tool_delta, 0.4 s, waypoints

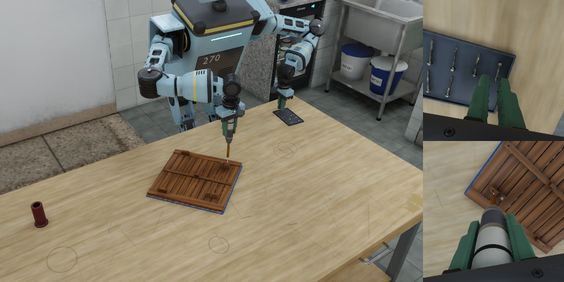R 95 939 1420, 0 100 -1, -82 0 -57, 31. L 393 1111 1919, 0 100 0, -50 0 87, 12. Base. Camera 1143, 1 57 82, 100 -3 0

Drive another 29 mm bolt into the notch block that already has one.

R502501502500500500470 L500500502500500500500 B500500500
